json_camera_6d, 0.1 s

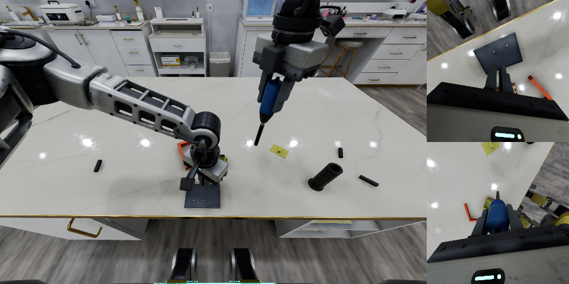R 131 -94 330, 1 67 74, 53 63 -57, 37. L -26 127 433, -4 72 70, -81 -43 39, 7. Base. Head 0 48. Camera 1234, 0 -67 -74
{"right": {"position": [0.131, -0.094, 0.330], "rotation": [0.846, -0.401, 0.352, 0.533, 0.627, -0.567], "gripper": 0.037}, "left": {"position": [-0.026, 0.127, 0.433], "rotation": [-0.582, 0.547, -0.601, -0.812, -0.432, 0.394], "gripper": 0.007}, "base": [0.000, 0.000, 0.000], "head": [-0.001, 0.837]}

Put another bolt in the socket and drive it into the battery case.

{"right": {"position": [0.130, -0.095, 0.328], "rotation": [0.846, -0.401, 0.352, 0.533, 0.628, -0.567], "gripper": 0.027}, "left": {"position": [-0.022, 0.133, 0.428], "rotation": [-0.702, 0.496, -0.511, -0.711, -0.519, 0.474], "gripper": 0.009}, "base": [0.000, 0.000, 0.000], "head": [-0.001, 0.835]}
